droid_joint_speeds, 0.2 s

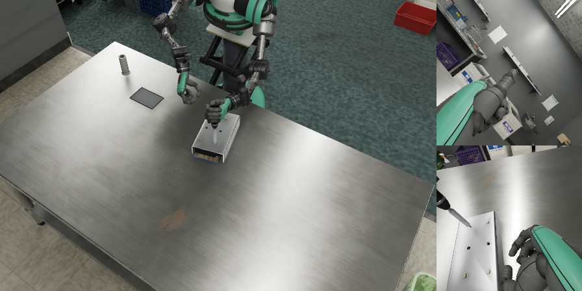R joints 84 -1 -63 64 55 -63 86, 627 198 150, -15 72 -68, 93 -12 -34, 7, tips 17 31 106, 18 63 108, 6 43 74, -10 40 66, -21 39 60. L joints 55 18 9 68 82 -31 23, 777 323 296, 62 -77 14, -76 -63 -16, 0, tips 67 -95 80, 21 -39 73, 5 -39 73, -11 -36 70, -27 -38 71. Torso joints 171. Base. Camera 1613 971 1349, -53 -35 -77, -55 83 -1

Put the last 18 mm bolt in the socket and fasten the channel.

[0.00, 0.00, 0.00, 0.00, 0.00, 0.00, 0.00, 0.92, 0.000, 0.000, 0.000, 0.000, 0.000, 0.000, 0.000, 0.000, 0.000, 0.000, 0.000, 0.000, 0.000, 0.000, 0.000, -0.05, -0.01, -0.02, 0.08, -0.05, 0.04, 0.05, 1.00, 0.000, 0.000, 0.000, 0.000, 0.000, 0.000, 0.000, 0.000, 0.000, 0.000, 0.000, 0.000, 0.000, 0.000, 0.000, 0.000, 0.000, 0.000, 0.00]
